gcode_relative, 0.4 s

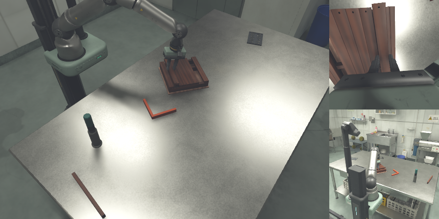R 594 263 76, -10 -14 -99, -58 -80 17, 26. Base. Camera 1249 -581 933, -42 51 -75, 77 64 0

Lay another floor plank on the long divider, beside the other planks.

G91 G1 X2.2 Y3.6 Z-6.8 A0.3 B-0.4 C0.0 S0.0
